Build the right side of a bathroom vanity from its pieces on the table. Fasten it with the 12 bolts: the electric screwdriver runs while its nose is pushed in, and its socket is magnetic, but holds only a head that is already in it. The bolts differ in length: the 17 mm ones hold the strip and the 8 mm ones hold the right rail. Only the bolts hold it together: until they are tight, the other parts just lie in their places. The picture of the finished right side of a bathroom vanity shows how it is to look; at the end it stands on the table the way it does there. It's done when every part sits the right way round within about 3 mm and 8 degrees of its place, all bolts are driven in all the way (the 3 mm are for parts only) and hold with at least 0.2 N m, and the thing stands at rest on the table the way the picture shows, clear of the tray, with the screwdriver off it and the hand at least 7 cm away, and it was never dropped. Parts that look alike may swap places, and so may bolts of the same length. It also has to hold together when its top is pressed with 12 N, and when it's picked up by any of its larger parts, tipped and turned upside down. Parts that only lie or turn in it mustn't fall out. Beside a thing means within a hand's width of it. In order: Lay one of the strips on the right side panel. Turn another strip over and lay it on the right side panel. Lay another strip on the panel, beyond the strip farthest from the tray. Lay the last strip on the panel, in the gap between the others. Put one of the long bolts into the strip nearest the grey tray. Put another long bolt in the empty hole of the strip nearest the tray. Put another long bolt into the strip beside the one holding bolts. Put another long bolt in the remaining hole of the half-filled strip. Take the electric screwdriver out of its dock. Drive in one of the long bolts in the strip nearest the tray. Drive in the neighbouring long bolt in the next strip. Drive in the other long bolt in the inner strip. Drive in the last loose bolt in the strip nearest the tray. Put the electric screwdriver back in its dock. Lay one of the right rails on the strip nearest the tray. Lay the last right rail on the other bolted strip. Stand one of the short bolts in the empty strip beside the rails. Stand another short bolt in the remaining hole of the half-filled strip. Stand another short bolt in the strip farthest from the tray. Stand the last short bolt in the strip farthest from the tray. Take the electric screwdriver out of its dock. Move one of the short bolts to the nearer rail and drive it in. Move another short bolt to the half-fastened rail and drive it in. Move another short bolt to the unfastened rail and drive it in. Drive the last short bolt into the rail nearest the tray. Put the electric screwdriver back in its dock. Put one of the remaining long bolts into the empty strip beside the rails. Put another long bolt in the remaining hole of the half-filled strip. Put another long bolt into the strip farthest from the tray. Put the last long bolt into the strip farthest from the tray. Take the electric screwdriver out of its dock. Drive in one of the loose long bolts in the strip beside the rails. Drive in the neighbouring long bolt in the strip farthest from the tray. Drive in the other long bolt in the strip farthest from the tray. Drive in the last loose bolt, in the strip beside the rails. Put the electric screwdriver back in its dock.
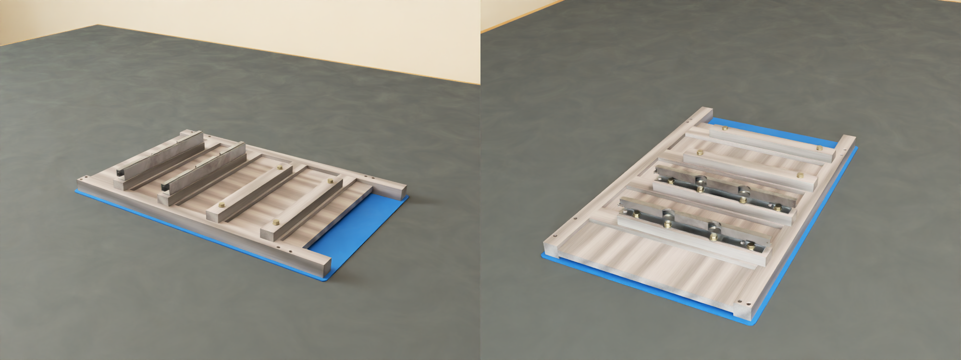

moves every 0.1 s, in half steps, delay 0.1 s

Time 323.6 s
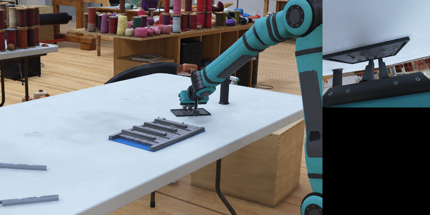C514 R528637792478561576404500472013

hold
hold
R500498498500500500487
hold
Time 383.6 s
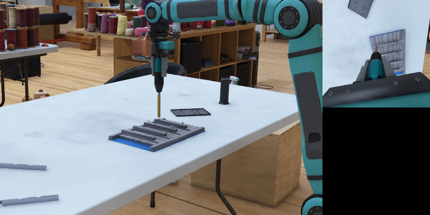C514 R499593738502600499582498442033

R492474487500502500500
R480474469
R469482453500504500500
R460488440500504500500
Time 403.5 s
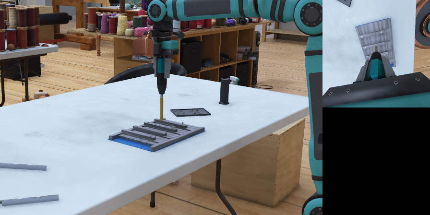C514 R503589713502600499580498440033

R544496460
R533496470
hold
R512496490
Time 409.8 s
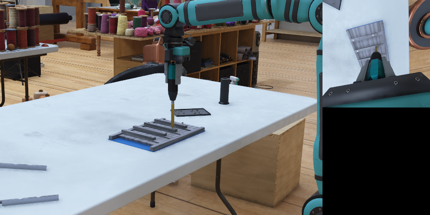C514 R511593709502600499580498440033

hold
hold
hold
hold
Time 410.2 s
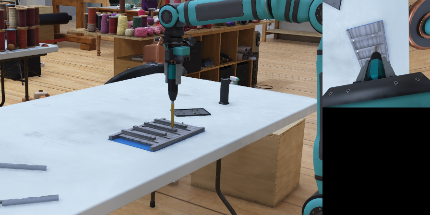C514 R511593709502600499580498440033

hold
hold
hold
hold
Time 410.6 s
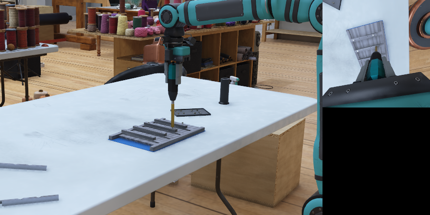C514 R511593709502600499580498440033

hold
hold
hold
R502498500
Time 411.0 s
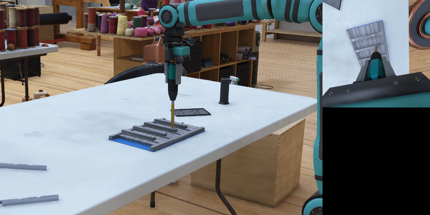C514 R511593709502600499580498440033

R502500500
R502502500
R500504498
hold
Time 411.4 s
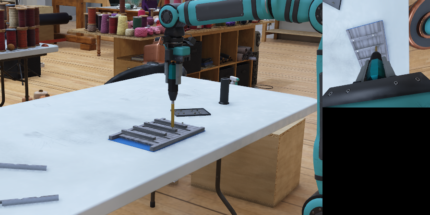C514 R511593709502600499580498440033

R500504498
hold
hold
R502504498
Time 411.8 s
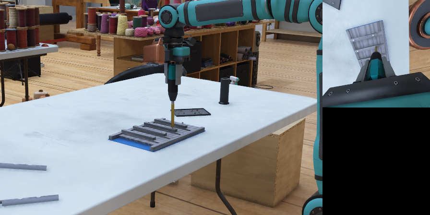C514 R511594709502600499580498440033

hold
hold
hold
hold
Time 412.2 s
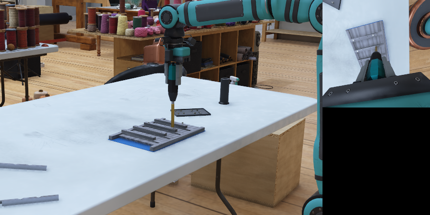C514 R511594709502600499580498440033

hold
hold
R500504498
hold
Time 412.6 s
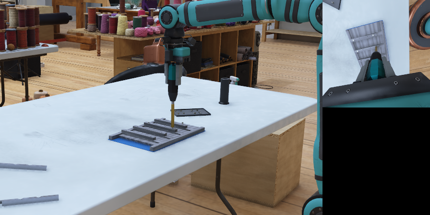C514 R511594709502600499580498440033

hold
hold
hold
R502504500
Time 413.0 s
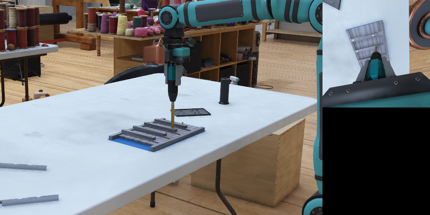C514 R511594709502600499580498440033

hold
hold
hold
hold
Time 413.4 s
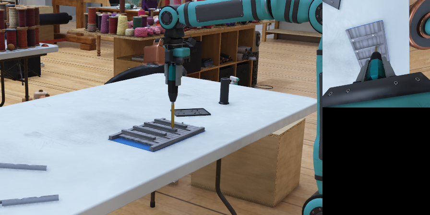C514 R511594709502600499580498440033

hold
R500504498
hold
hold
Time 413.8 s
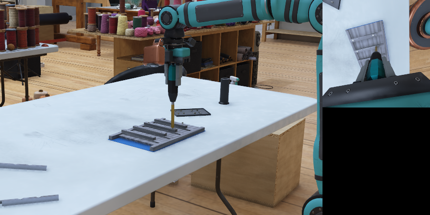C514 R511595709502600499580498440033

hold
hold
hold
hold
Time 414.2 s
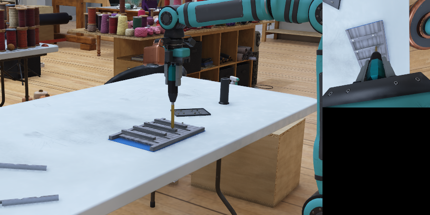C514 R511595709502600499580498440033

R502504498
hold
hold
hold
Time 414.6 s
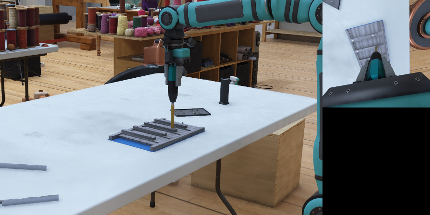C514 R511595709502600499580498440033

hold
hold
hold
R500504500
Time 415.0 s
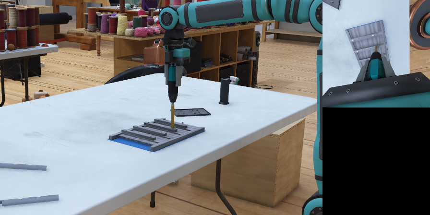C514 R511595709502600499580498440033

hold
hold
hold
hold
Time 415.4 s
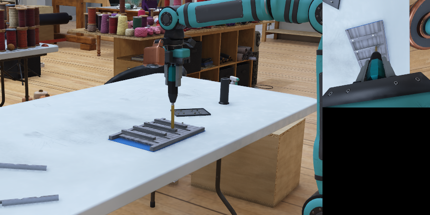C514 R511595709502600499580498440033

hold
R500504498
hold
hold
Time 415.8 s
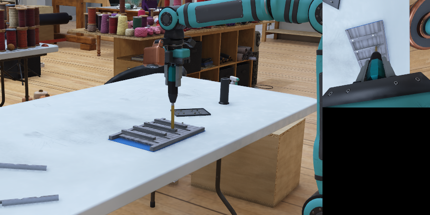C514 R511595709502600499580498440033

hold
hold
hold
hold
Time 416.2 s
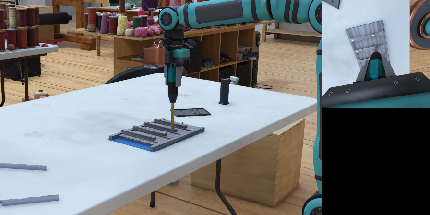C514 R511595709502600499580498440034

R502504500
hold
hold
hold
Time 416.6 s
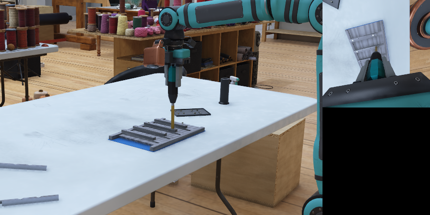C514 R511596709502600499580498440034

hold
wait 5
R500502498
R500500498
R500496498
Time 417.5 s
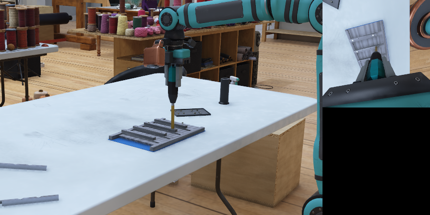C514 R511596709502600499580498440034

R500494500
R500494500
hold
hold
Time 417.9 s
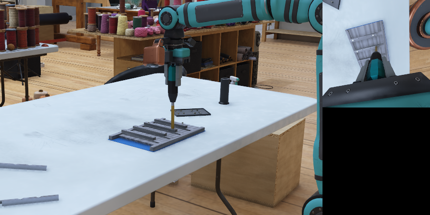C514 R511595709502600499580498440034

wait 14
R502498498500498500500
R502496498500494500500
R502492498
R502488498
